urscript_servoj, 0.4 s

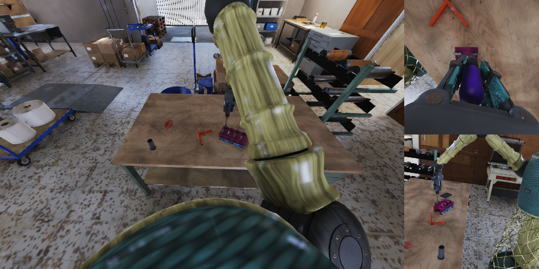R joints 124 7 -33 89 36 -44 108, 749 -571 1025, 1 1 -100, 33 -94 -1, 29. Torso joints 770. Base. Head -27 47. Camera 122 -37 1618, 61 -31 -73, -45 -89 0
servoj([2.1702, 0.1251, -0.5810, 1.5536, 0.6238, -0.7706, 1.8842])
rq_move(188)
set_torso([0.770])
set_base([0.000, 0.000, 0.0000])
set_head([-0.4715, 0.8190])

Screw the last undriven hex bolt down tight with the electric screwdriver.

servoj([2.1656, 0.1265, -0.5799, 1.5519, 0.6241, -0.7689, 1.8841])
rq_move(222)
set_base([0.000, 0.000, 0.0001])
